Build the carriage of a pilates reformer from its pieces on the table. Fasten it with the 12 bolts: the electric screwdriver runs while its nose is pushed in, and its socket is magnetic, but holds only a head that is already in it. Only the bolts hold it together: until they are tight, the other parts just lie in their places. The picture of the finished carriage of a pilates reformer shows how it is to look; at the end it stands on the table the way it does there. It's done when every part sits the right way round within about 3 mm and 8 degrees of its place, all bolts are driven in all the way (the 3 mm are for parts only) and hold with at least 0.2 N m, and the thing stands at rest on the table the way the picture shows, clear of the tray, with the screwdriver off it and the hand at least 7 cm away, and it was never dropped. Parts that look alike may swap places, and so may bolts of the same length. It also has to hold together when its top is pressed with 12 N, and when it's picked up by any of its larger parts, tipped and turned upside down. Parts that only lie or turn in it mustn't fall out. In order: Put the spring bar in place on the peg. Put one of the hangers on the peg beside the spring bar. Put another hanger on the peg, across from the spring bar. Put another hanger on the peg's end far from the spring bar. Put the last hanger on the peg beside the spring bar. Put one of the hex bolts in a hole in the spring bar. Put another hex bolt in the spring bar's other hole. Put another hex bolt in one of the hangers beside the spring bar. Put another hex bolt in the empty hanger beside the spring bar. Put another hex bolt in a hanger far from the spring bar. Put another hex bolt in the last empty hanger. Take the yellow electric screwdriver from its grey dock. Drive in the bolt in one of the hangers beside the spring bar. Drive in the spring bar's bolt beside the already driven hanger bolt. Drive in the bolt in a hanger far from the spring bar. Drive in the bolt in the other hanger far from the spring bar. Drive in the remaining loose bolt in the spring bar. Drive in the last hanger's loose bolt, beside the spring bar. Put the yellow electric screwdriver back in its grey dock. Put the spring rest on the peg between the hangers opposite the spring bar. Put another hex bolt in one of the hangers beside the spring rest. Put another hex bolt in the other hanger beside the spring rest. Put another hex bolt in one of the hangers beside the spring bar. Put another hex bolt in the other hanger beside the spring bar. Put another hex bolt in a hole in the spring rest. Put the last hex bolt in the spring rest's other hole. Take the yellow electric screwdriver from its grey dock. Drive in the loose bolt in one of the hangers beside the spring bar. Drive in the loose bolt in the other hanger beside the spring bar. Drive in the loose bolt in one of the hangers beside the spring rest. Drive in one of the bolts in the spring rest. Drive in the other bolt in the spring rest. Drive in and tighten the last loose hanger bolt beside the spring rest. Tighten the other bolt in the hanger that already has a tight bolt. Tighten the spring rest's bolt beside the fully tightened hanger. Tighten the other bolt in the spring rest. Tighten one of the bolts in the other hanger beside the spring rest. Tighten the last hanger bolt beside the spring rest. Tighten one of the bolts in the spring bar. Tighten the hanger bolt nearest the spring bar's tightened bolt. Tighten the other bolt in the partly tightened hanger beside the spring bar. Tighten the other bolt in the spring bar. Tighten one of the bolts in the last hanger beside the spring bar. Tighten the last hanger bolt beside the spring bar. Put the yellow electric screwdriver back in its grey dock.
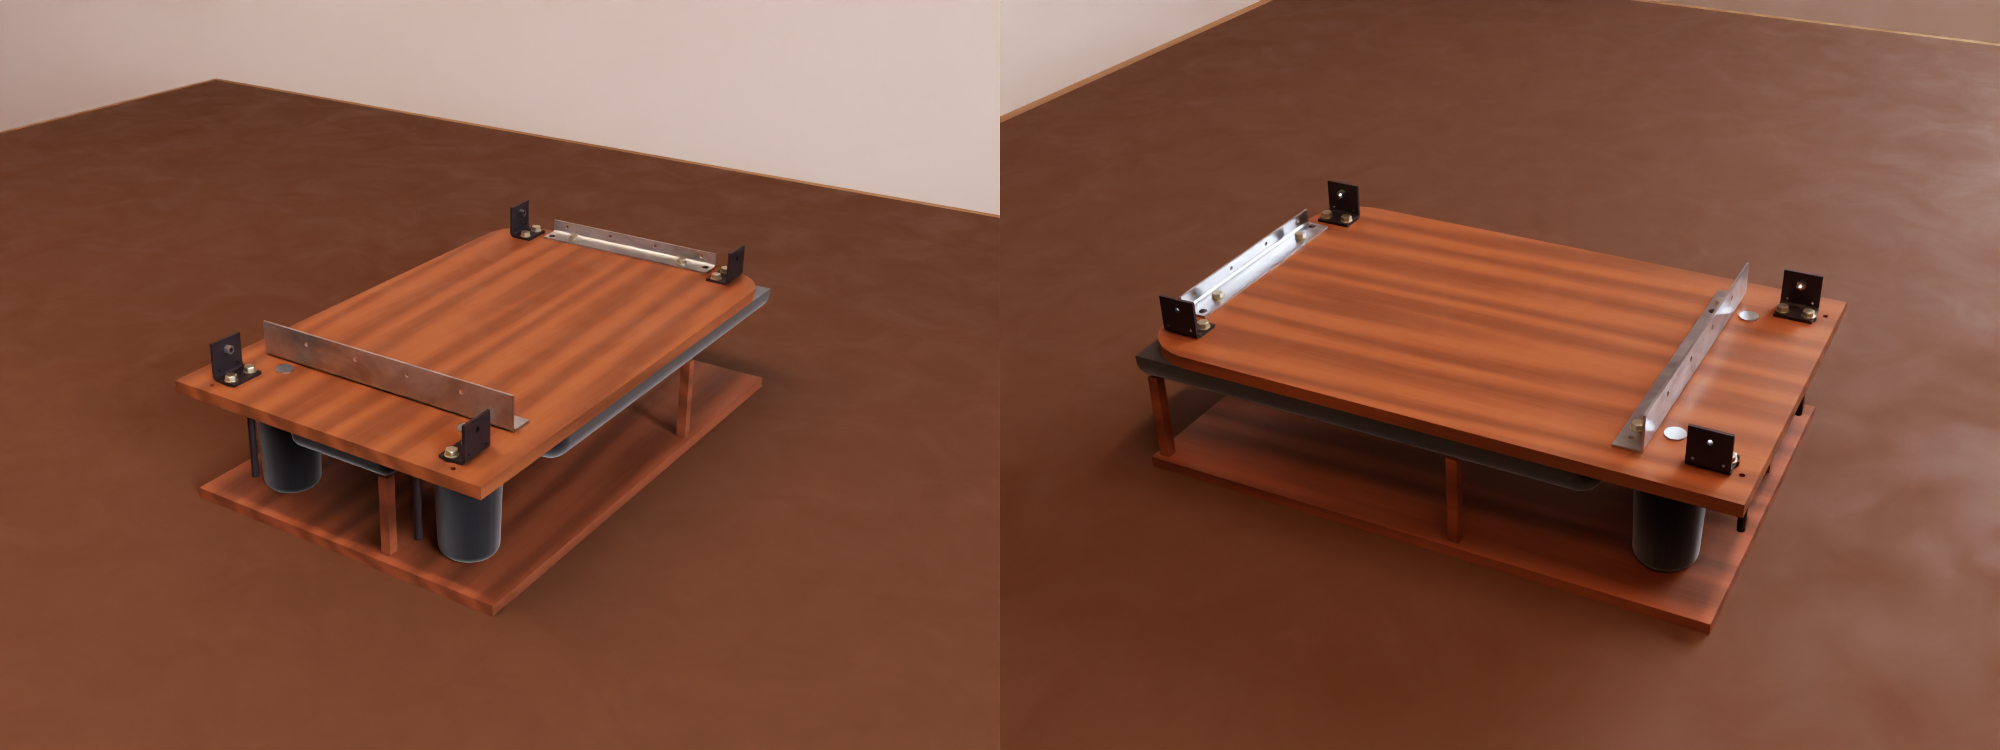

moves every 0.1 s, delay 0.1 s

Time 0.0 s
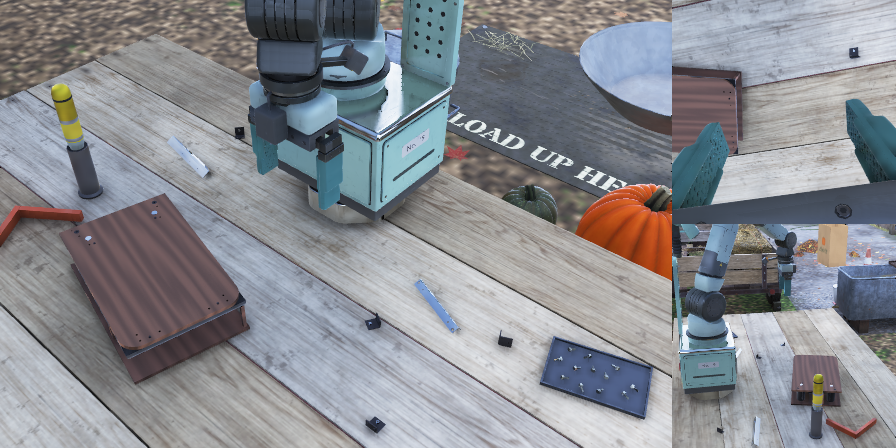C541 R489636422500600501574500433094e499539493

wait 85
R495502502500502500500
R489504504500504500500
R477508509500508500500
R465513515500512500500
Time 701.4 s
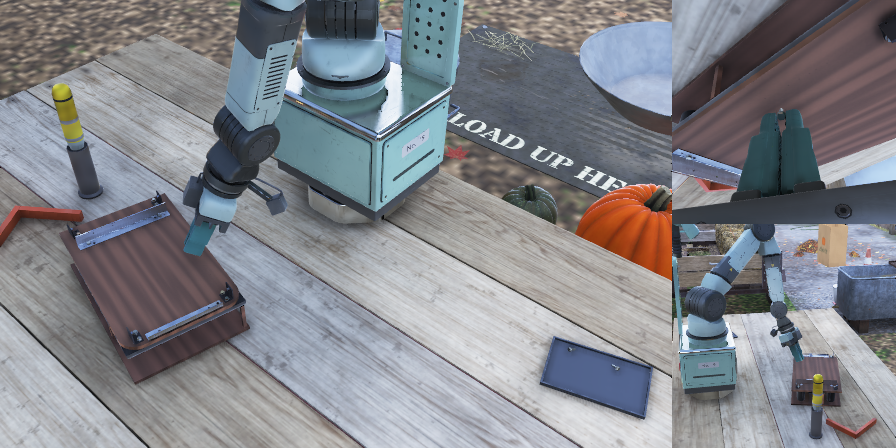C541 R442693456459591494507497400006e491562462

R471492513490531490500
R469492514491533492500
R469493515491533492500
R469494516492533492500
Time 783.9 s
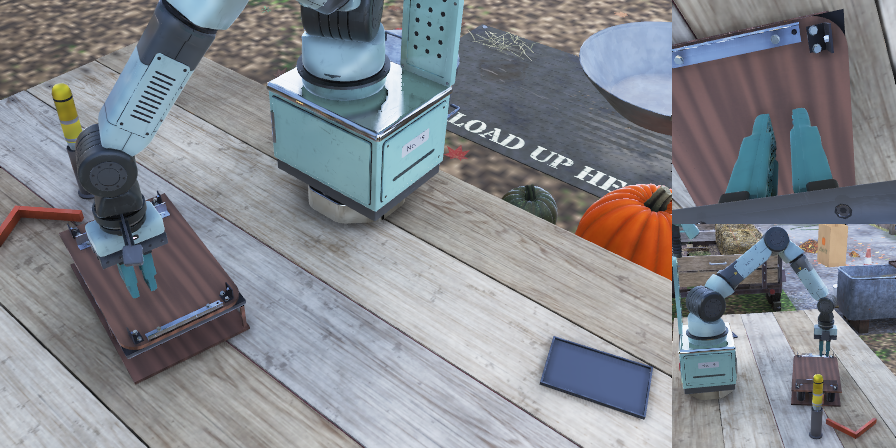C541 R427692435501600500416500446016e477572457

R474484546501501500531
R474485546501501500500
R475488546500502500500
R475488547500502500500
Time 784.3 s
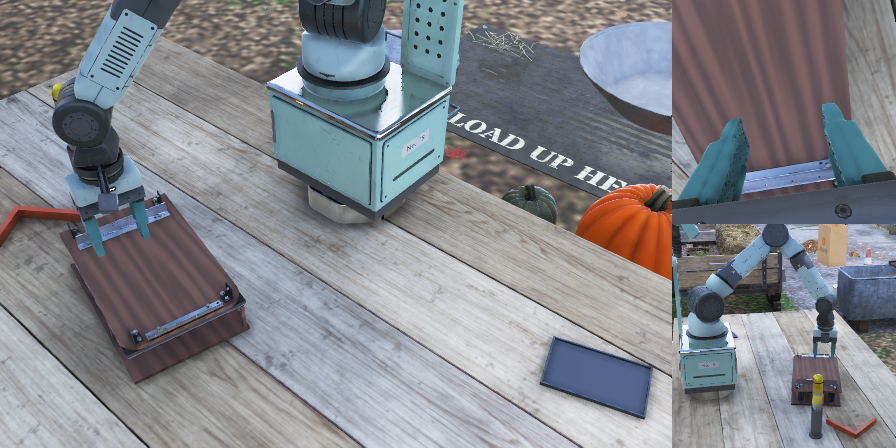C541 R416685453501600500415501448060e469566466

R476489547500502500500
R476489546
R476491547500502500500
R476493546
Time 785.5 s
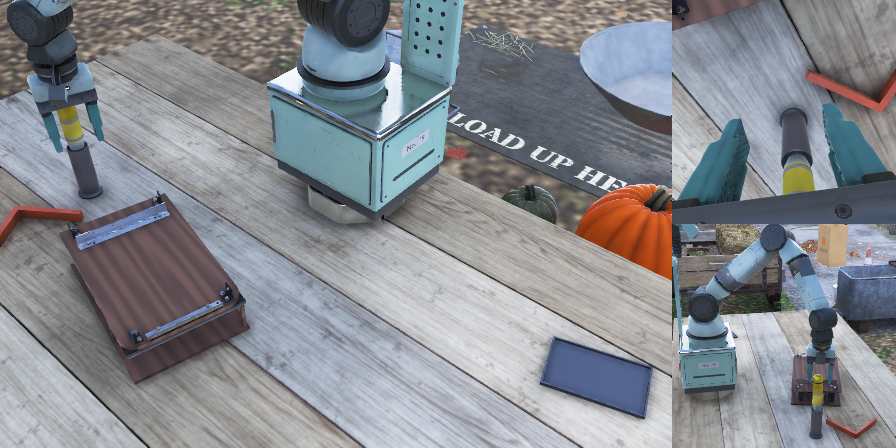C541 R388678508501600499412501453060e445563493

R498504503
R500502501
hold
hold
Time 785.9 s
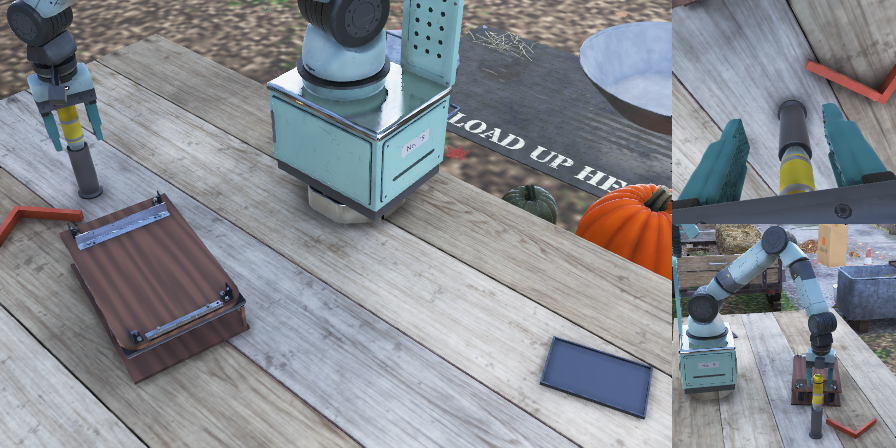C541 R386680510501600499412500453060e443564495

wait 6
R499500502
R496500507
R493500514
R489500521
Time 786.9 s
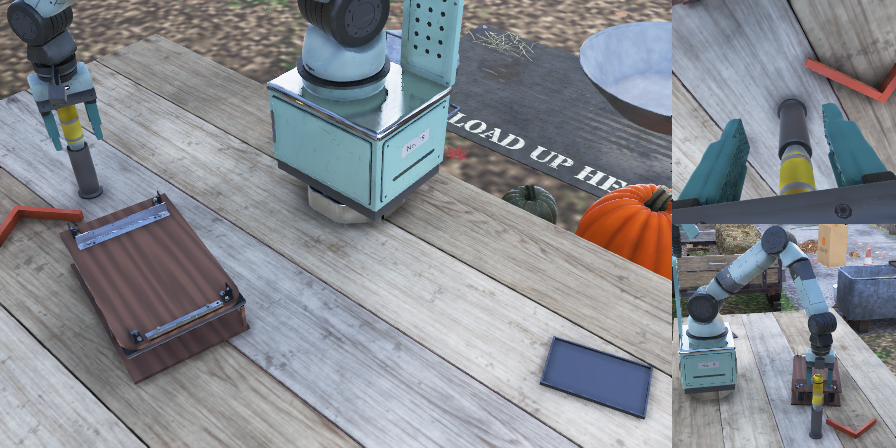C541 R386680511501600499412500453060e442564495

R487500525
R487500524
R490500518
R493500513
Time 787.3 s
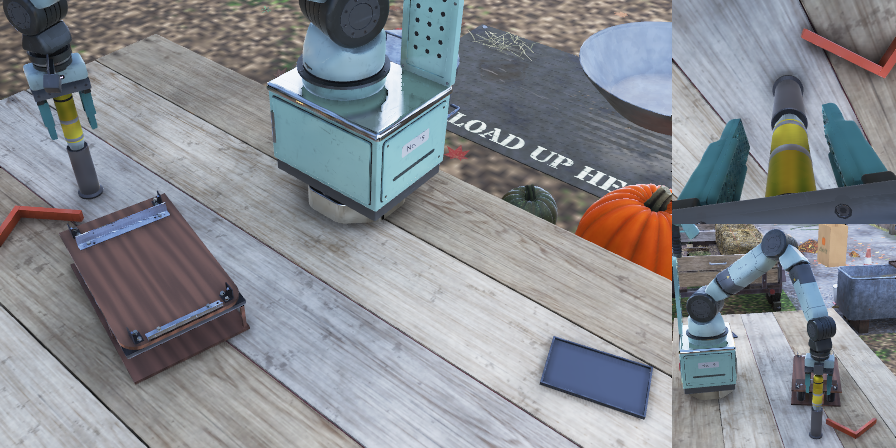C541 R381680520501600499412500453060e438566500

R496500508501500500460
R498500504501500500460
R499500501500500500460
R500500500500500500460
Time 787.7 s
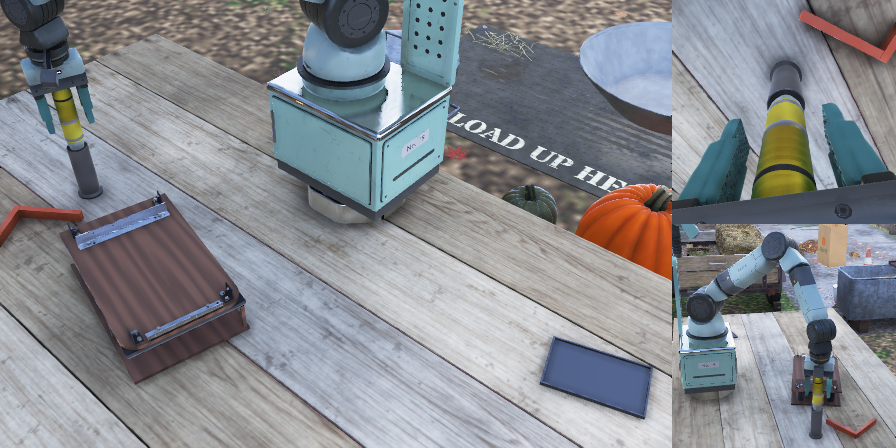C541 R379680524501600500412501453056e437568502

R500500500500500500460
R501500500500500500500
hold
hold
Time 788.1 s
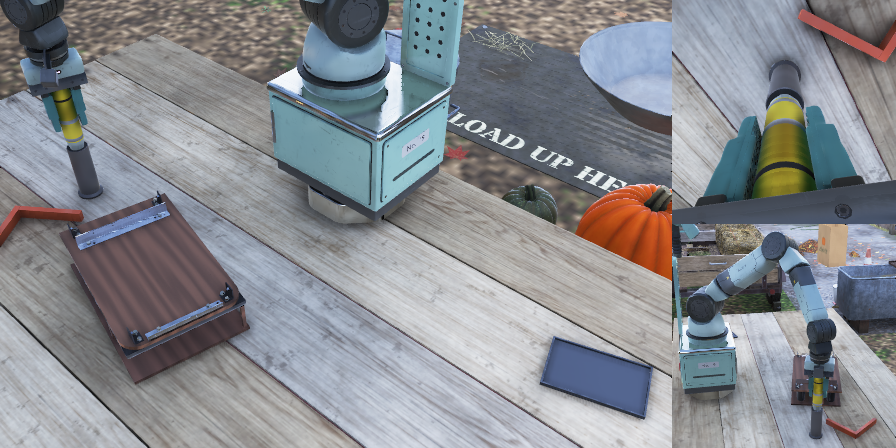C541 R379680524501600500412500453036e437568502

hold
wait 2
Re500498505
hold
R500498500
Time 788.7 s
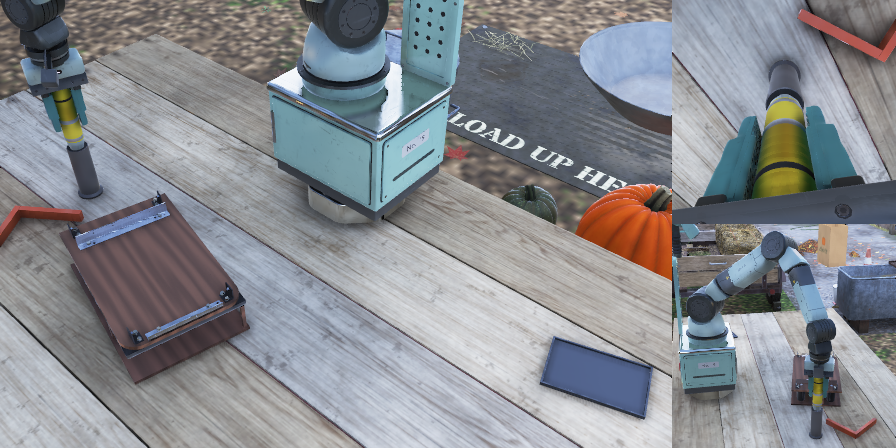C541 R379680524500600500412500453036e437567503

R500495500
R500488500
R500480500
R500469500
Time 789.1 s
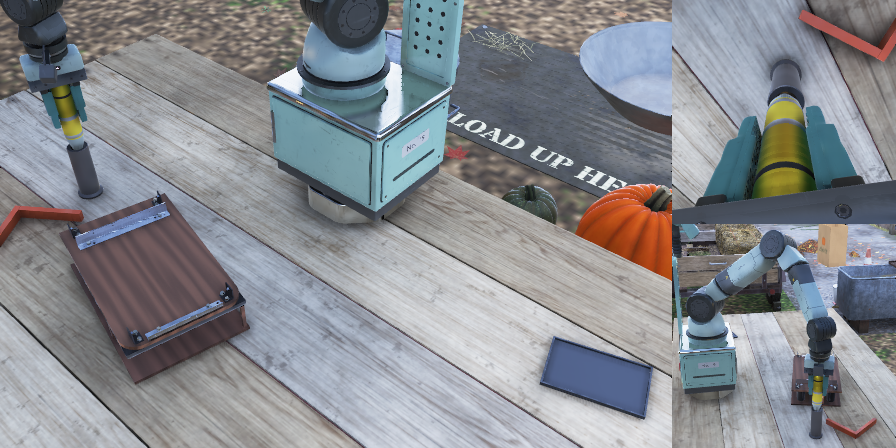C541 R379677524501600500412501453036e437566503

R500461500
R500457500
R500456499
R502457497500499500500
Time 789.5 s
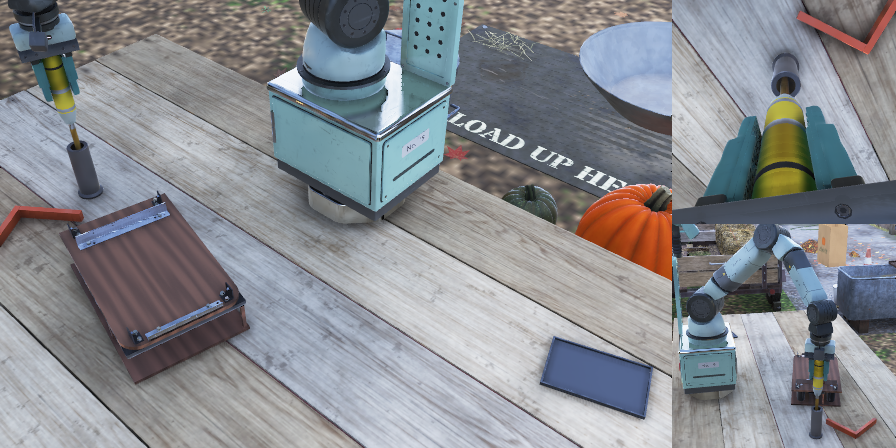C541 R379662524501600500412501453036e444559504

R506461495500496500500
R514472488500491500500
R522485481500487500500
R529496476500483500500
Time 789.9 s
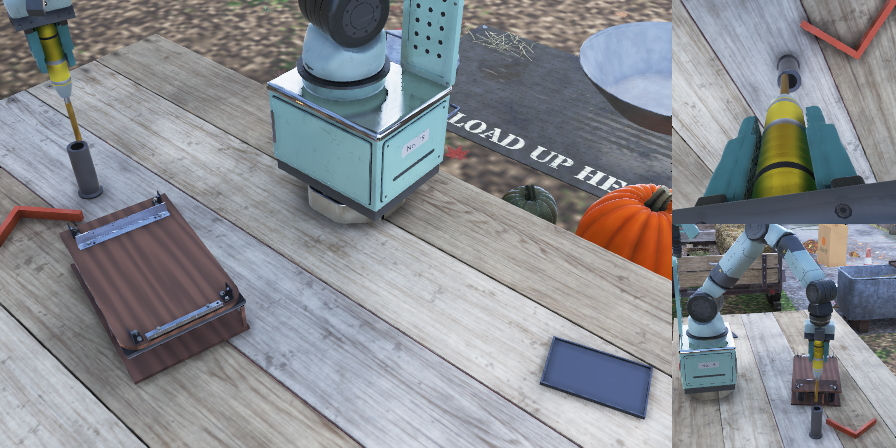C541 R383648521501600500416501446036e452552505

R532500474500482500500
R533502472500481500500
R533503471500480500500
R533503472500480499500
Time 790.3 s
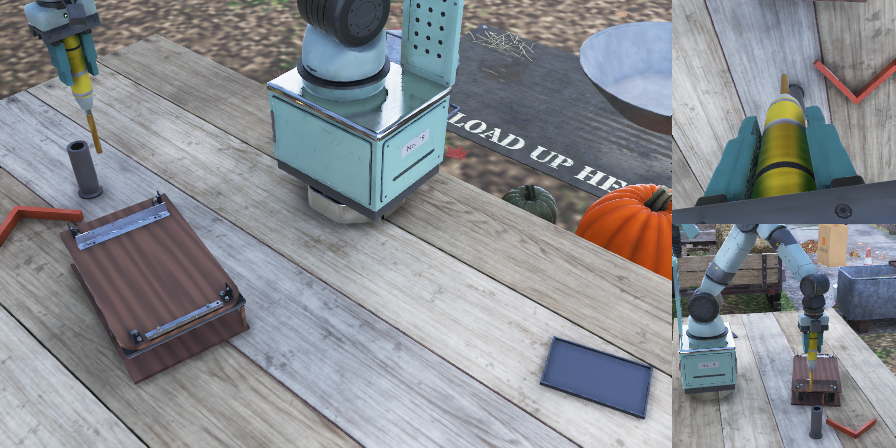C541 R396649510500600500432500426036e463546504

R534503472500480499500
R533502474500481500500
R533502474500481500500
R528505478500484500500
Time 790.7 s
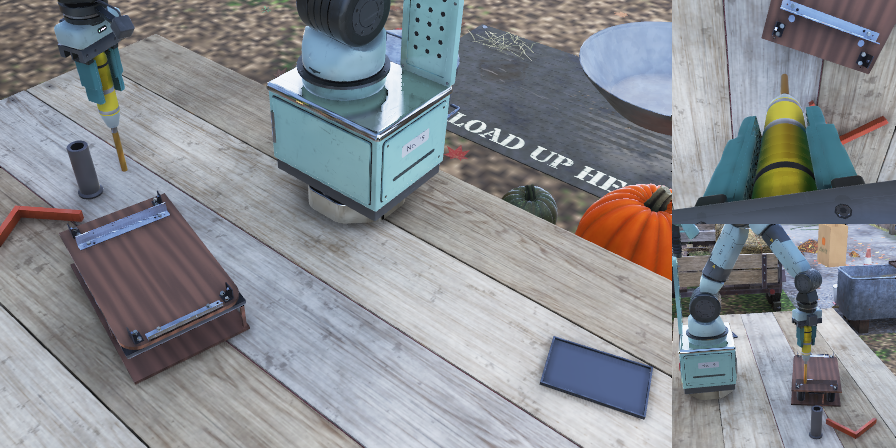C541 R409650499500600500456500410036e472541505

R521510483500488499500
R511511491499494499500
R505509497
R501505500
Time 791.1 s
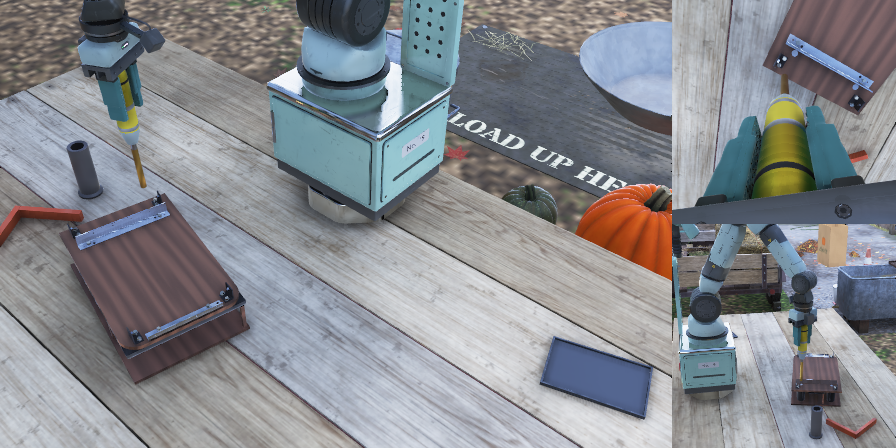C541 R417654493501600500469500405036e476540505

hold
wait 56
R500500500
R502502500500500501500
R504505501
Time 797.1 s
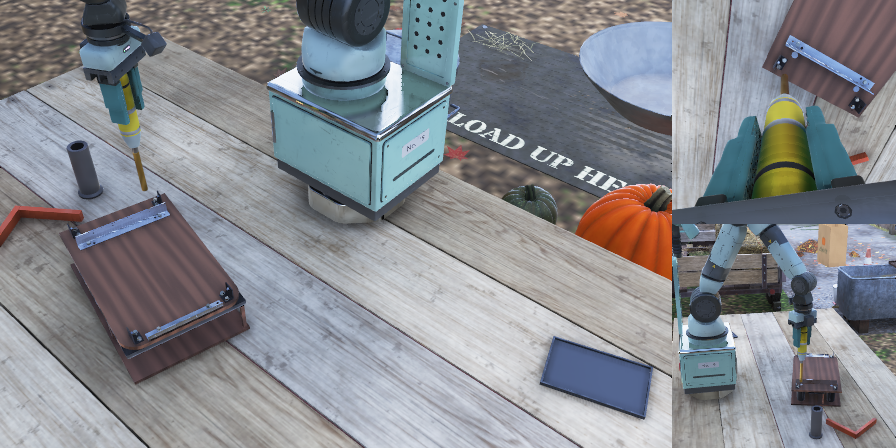C541 R417655493501600500469500405036e475540504

R506508502
R507509503
R507508503499500500500
R505505502
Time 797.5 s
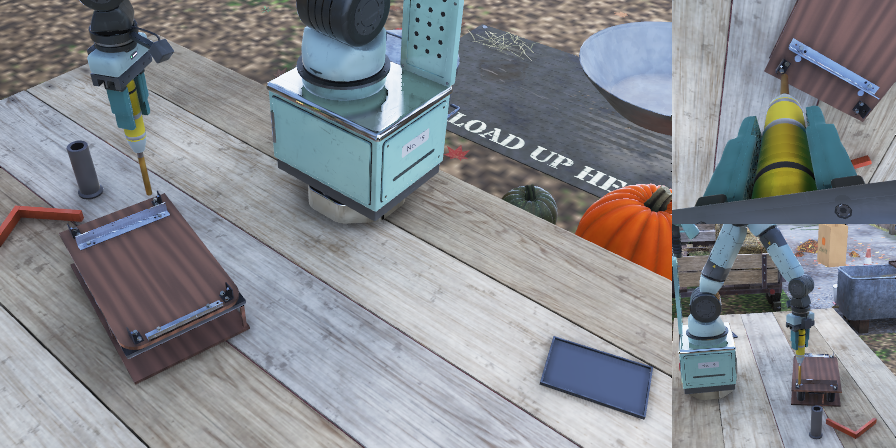C541 R419659494500600500469500405036e475540504

R502502501
hold
hold
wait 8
R500499499501500500500
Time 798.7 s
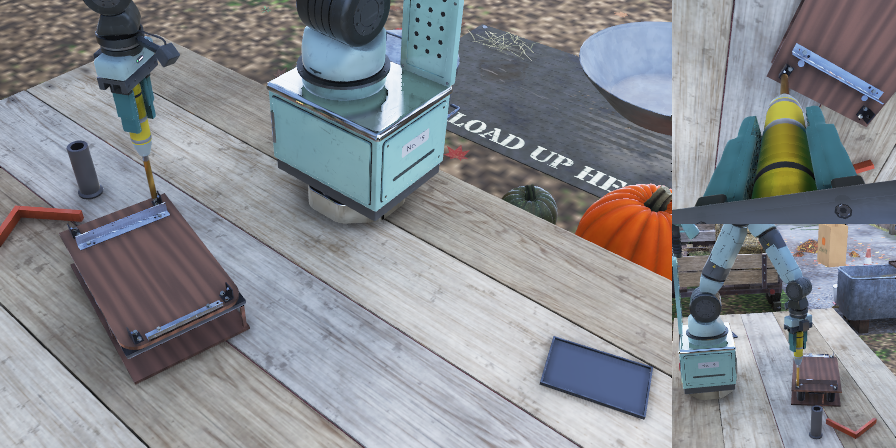C541 R420660494501600499469499405036e475541504

hold
hold
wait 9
R500501500
R500503500
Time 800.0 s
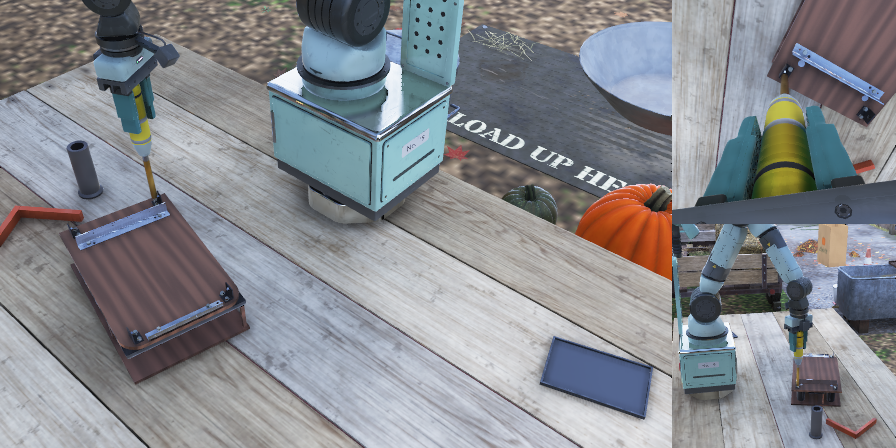C541 R420660494501600500469500405036e475541504

hold
R500500500500499500500
R500499500500492500500
R500499500500484500500
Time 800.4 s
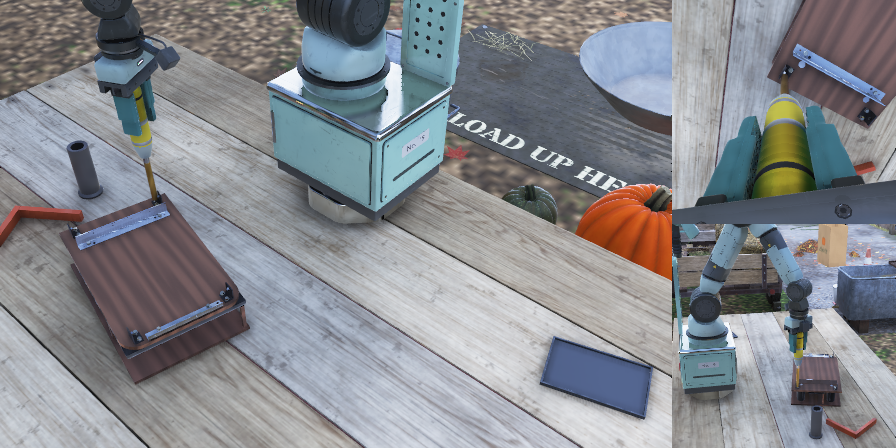C541 R421661494501600500469500405036e474541503

R499499501500480500500
R499499501500480500500
R500499500500480500500
R500499500500479500500
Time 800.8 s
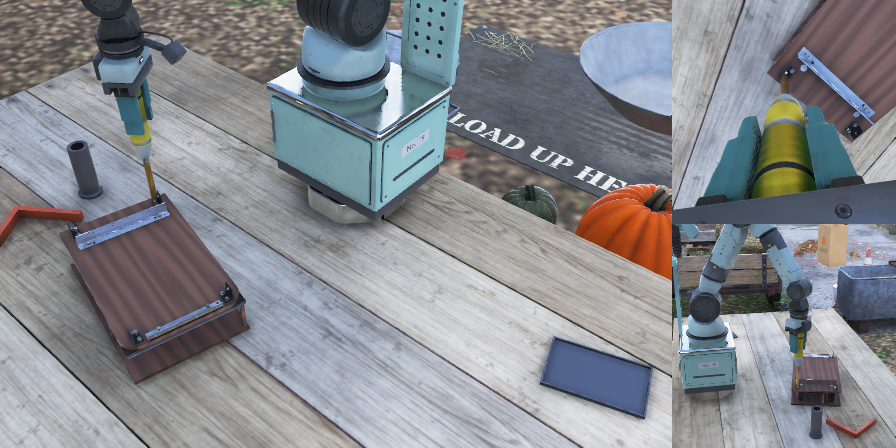C541 R420661494501600500494500400036e473541505

R499499501500480500500
R499499501500480500500
R499499500500480500500
R499499500500480501500
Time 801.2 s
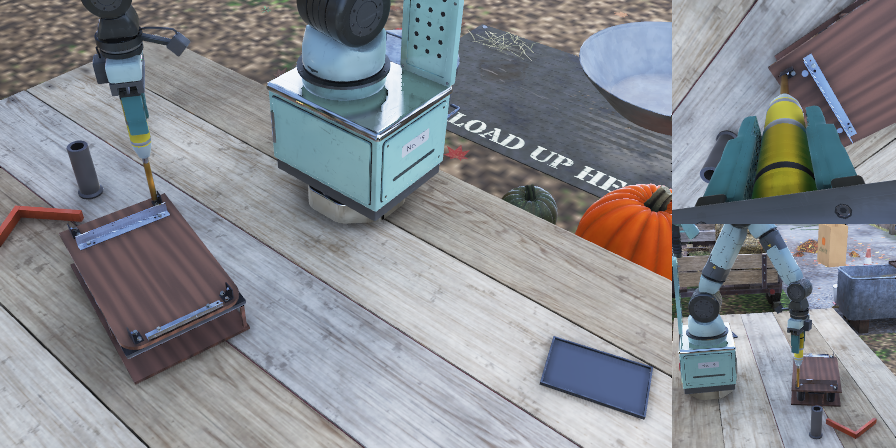C541 R420661494501600500523500403036e472541507

R499499500499480500500
R499499500499480500500
R499499500500480500500
R499499500500479500500
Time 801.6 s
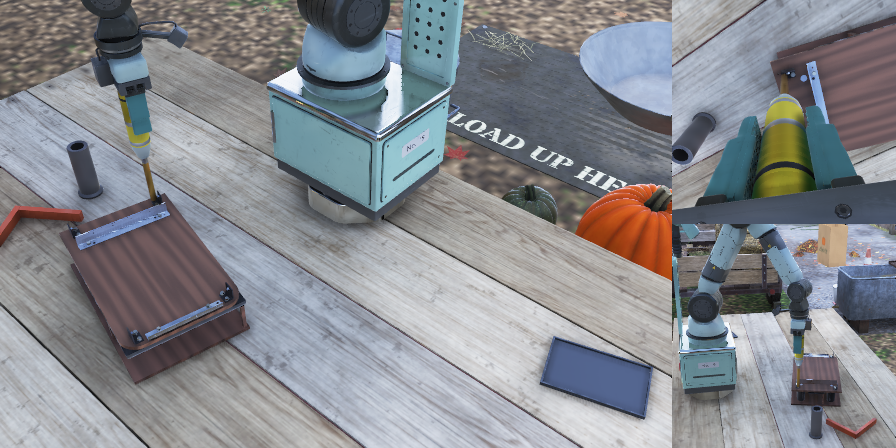C541 R420661494501600500549499413036e472541508

R499499501500480500500
R499499501500481500500
R500499500500488500500
hold
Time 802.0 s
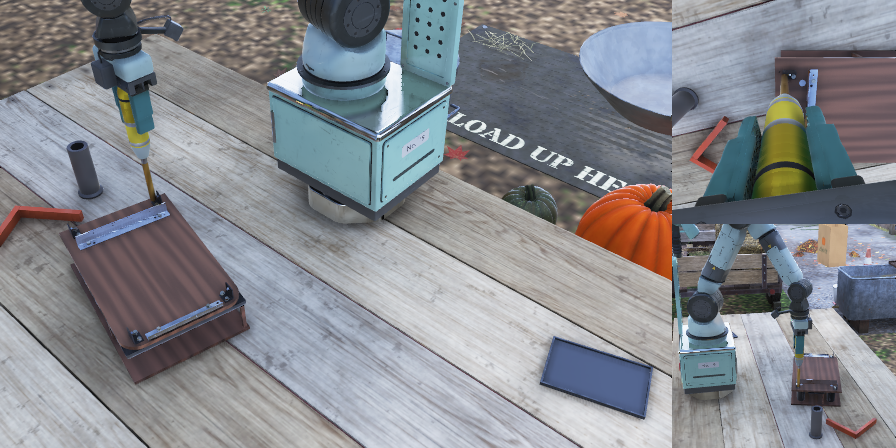C541 R420661495501600500572500430036e471541510

hold
hold
hold
hold
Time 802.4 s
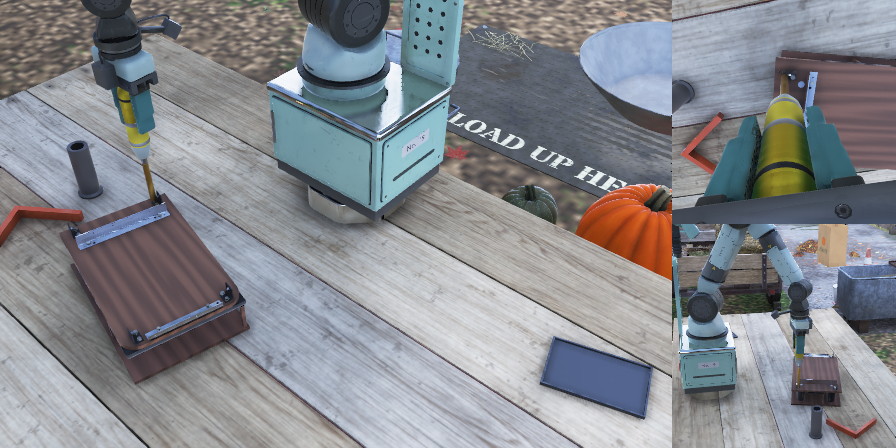C541 R420661494501600500575500434036e471541510

hold
hold
hold
hold
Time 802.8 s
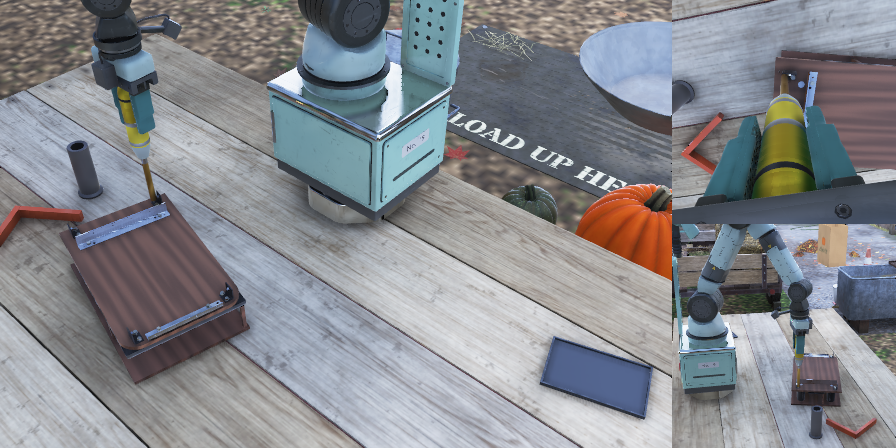C541 R420661494501600500575499434036e471541510

hold
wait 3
R499498499501500500500
hold
hold
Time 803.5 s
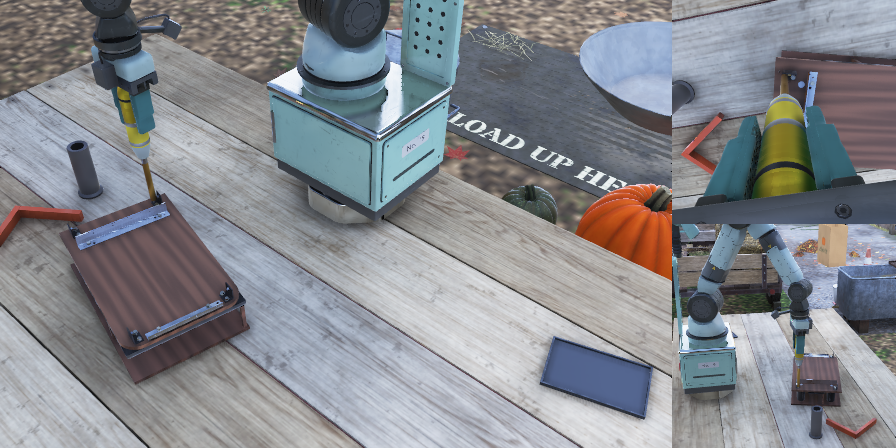C541 R420661494501600501575500434036e471541510

hold
hold
hold
Re499500504
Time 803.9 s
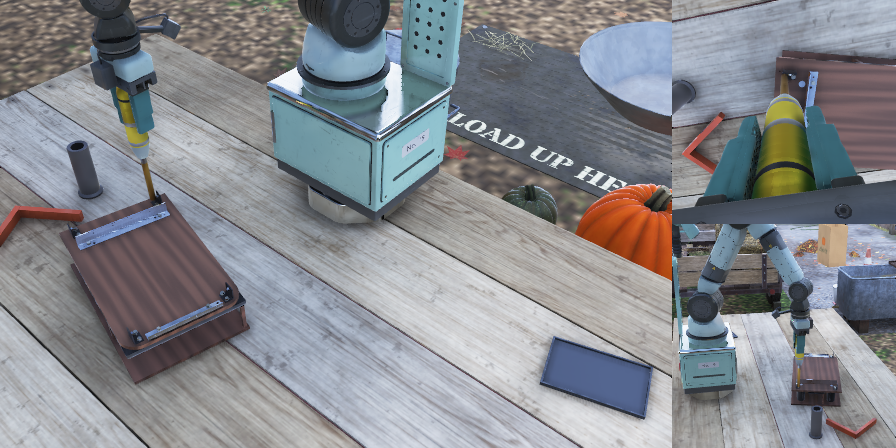C541 R419661494501600501575500434036e471541509

hold
R500499500
hold
hold
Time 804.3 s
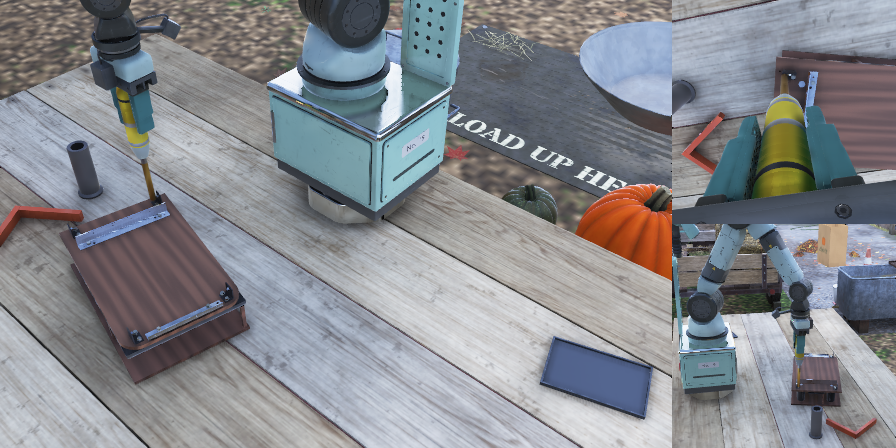C541 R419661494501600501575500434036e470541510

hold
hold
hold
hold
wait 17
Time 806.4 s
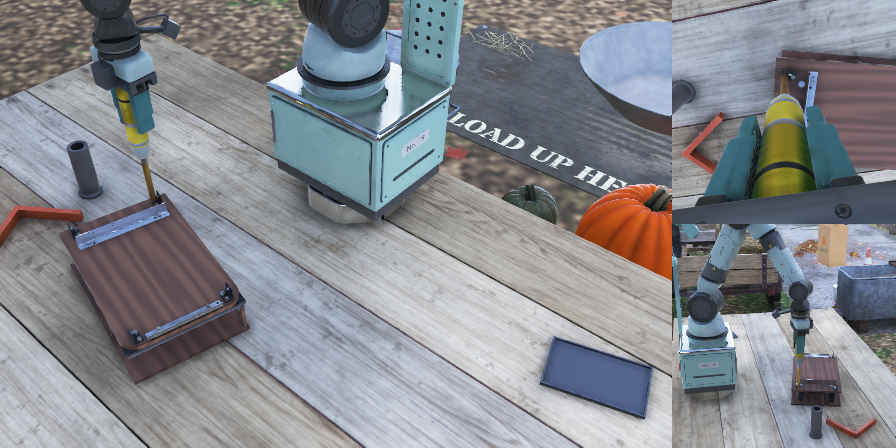C541 R419661494501600501575500434036e470541510

hold
hold
hold
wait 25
R500500500
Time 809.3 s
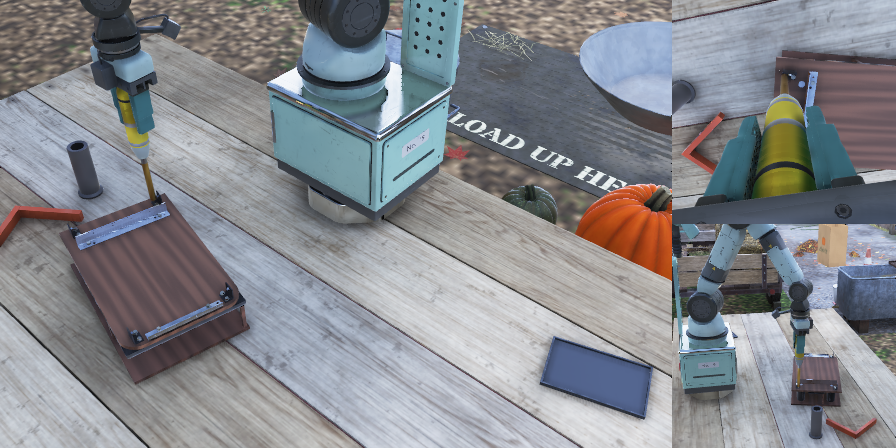C541 R419661494501600501575500434036e470541510

R500501500
R500502500
R500502500
R500503500
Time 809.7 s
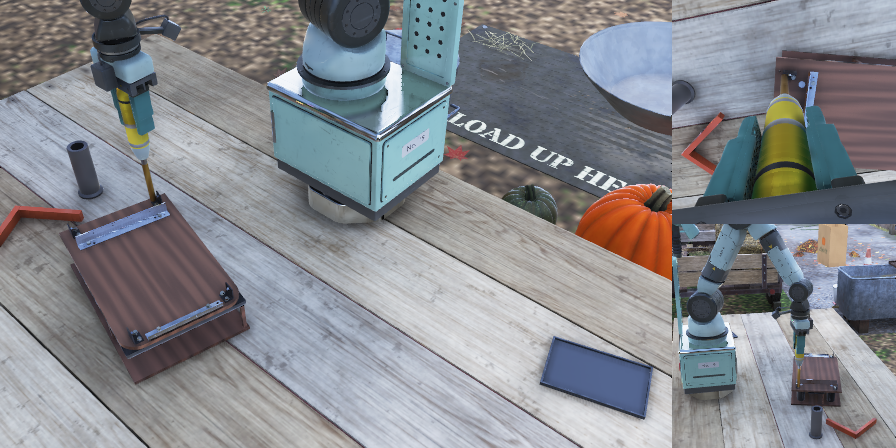C541 R419661494501600501575500434036e470541510

R501505500
hold
R501504500
hold
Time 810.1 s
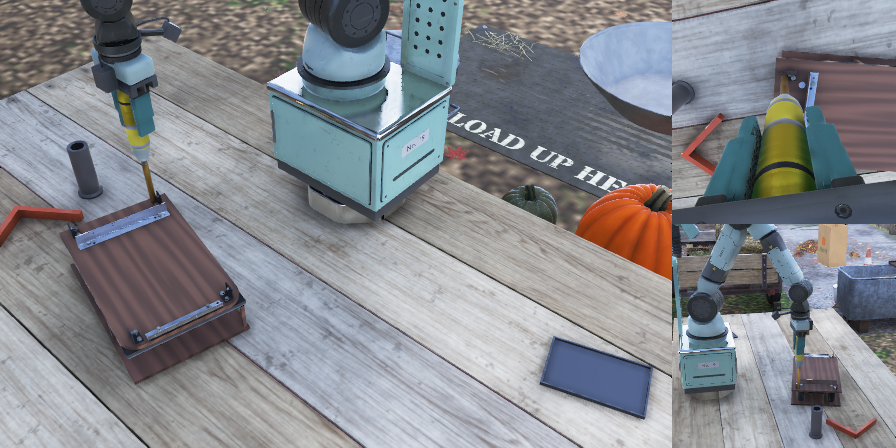C541 R420662494501600501575500434036e470541510

hold
hold
hold
R500503500
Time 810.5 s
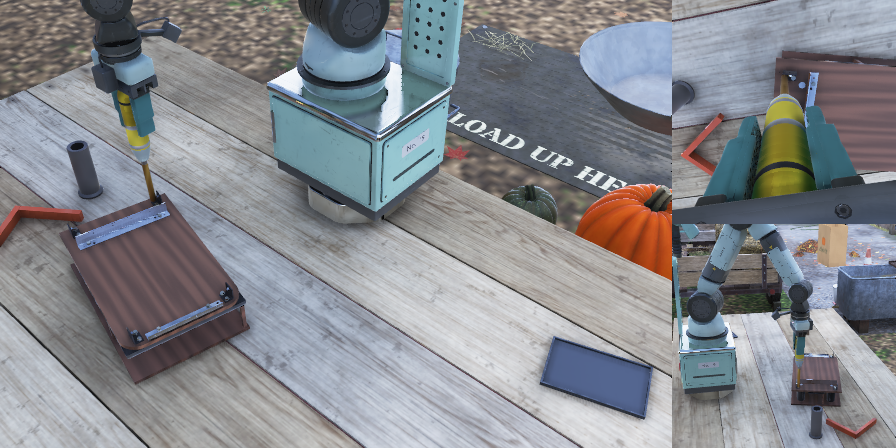C541 R420662494501600501575500434036e470541510

hold
R500503499
hold
hold
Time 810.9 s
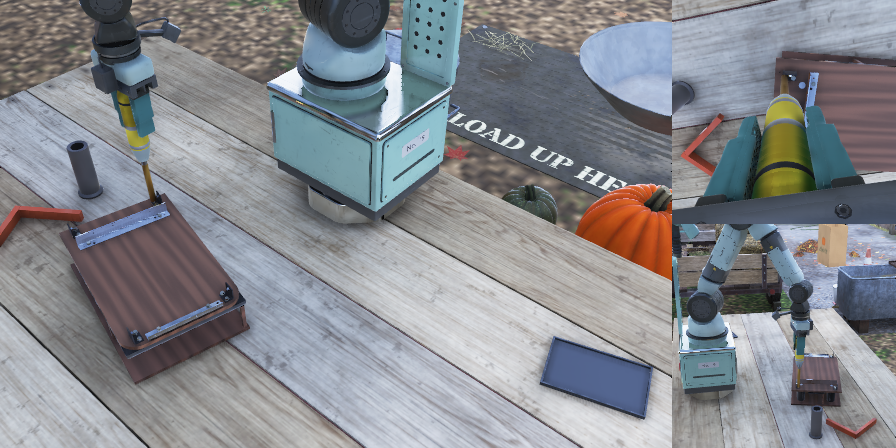C541 R419662494501600502575500434036e469541510

R501503500
hold
hold
R500501500
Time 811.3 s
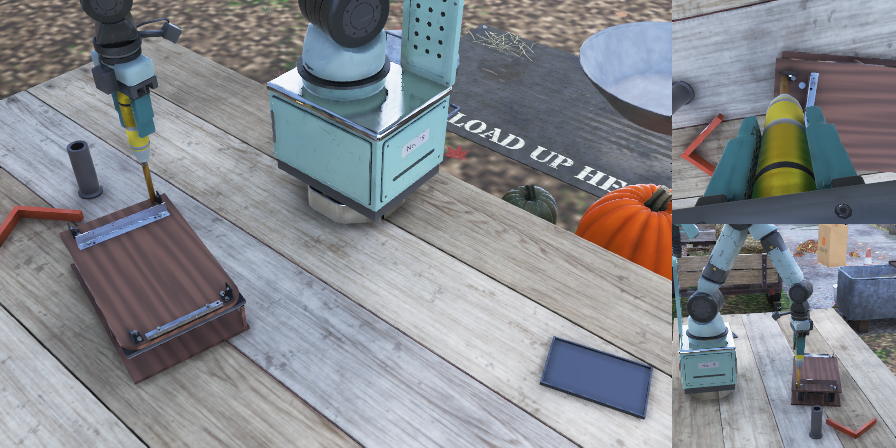C541 R420663494501600501575500434036e469541510

R500500500
R500499500
R501499500
hold
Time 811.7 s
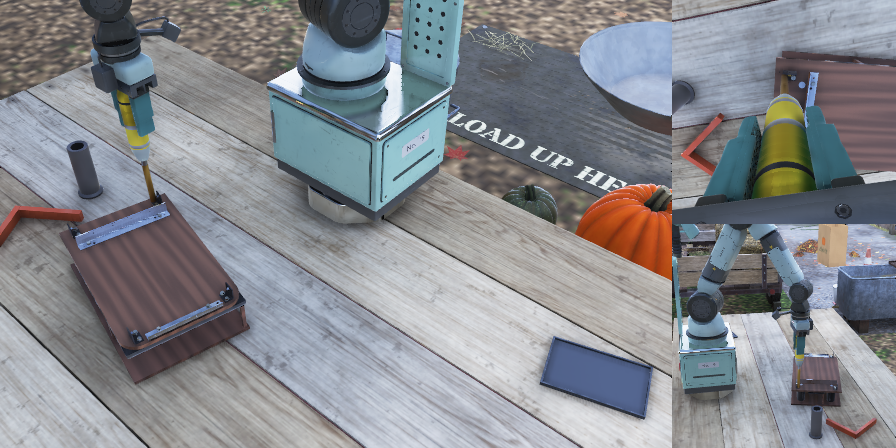C541 R419662494501600501575500434036e470541510

hold
hold
hold
hold
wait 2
